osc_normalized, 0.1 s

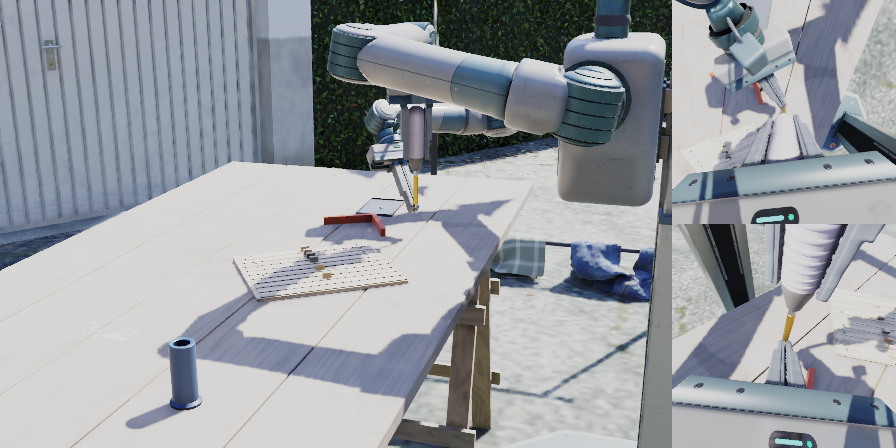R 482 -172 73, -47 55 -69, 76 65 0, 1. L 472 -159 199, 0 0 -100, -92 -40 0, 35. Base. Camera -41 1696 618, 34 -89 -29, -94 -35 -2

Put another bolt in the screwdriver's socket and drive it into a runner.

[0.000, 0.000, 0.000, 0.000, 0.000, 0.000, 1.00, 0.000, 0.000, 0.000, 0.000, 0.000, 0.000, 1.00, 0.000, 0.000, 0.000]
